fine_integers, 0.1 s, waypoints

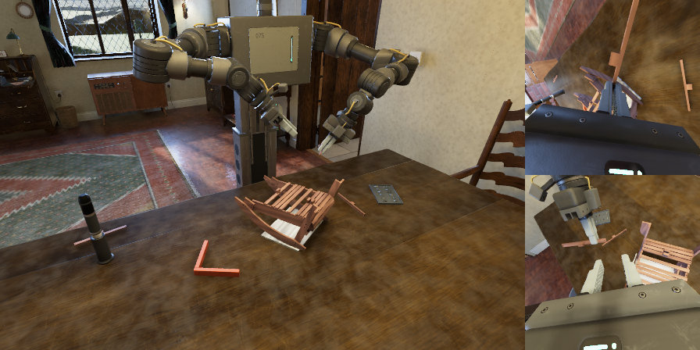R 428 -71 311, 30 64 -71, 91 -42 0, 34. L 429 59 218, -25 -51 -83, 55 63 -55, 4. Base. Camera 1287 -552 657, -81 34 -47, 40 92 -2
42756,-7072,31108,-21701,-13815,-8988,3369,42887,5904,21789,-9753,-27720,9030,387,0,0,0

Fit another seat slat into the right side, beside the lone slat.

42788,-7030,31087,-21723,-13857,-8884,3369,45239,1417,24023,-8244,-27551,9918,0,21,1,12
